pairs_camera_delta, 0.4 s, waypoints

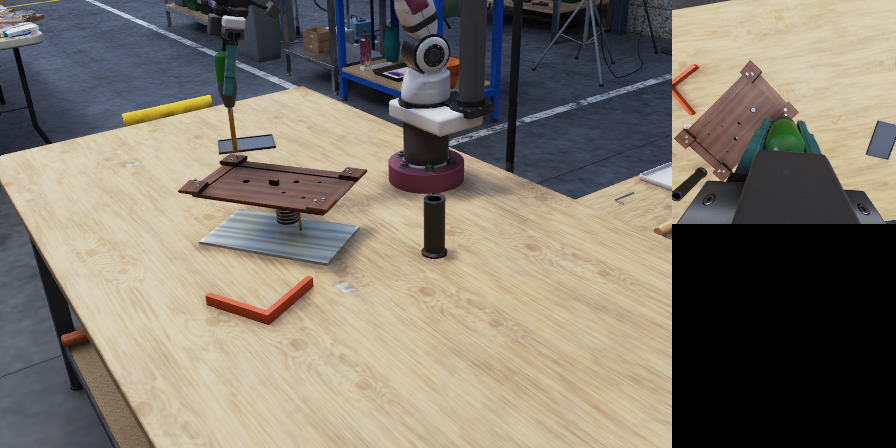R -215 -268 1422, -13 91 38, -31 -41 86, 37. Camera 667, -6 -89 -45

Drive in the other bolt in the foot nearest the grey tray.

position x=+2 y=-1 z=+8 grip=-10
